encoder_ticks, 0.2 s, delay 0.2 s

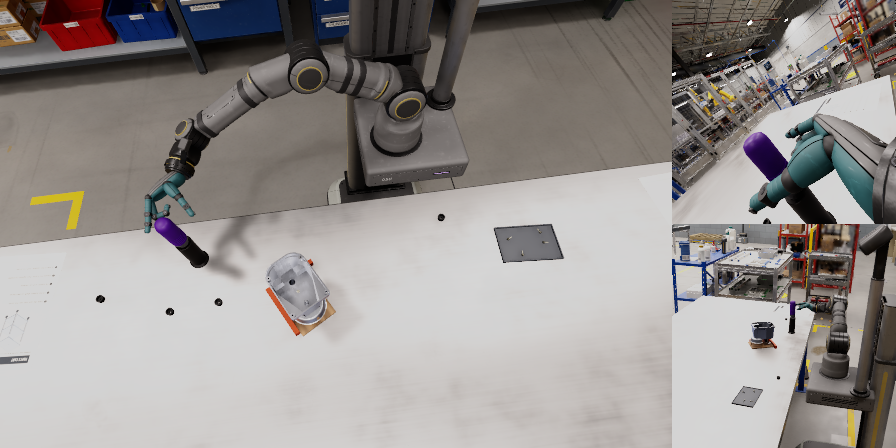R joints 86 54 7 64 90 58 -33, 338 -565 176, 94 28 -20, 28 -96 -1, 60, tips 12 -10 103, 13 87 104, 5 37 64. Torso joints 431. Base. Camera 752 -216 870, -46 1 -89, 11 99 -4
3029,2664,2127,2776,3075,2703,1669,60,12,-10,103,13,87,104,5,37,64,431,0,0,2048

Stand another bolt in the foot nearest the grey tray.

3041,2664,2120,2763,3064,2720,1685,58,13,-6,104,13,86,105,5,37,63,431,0,0,2048
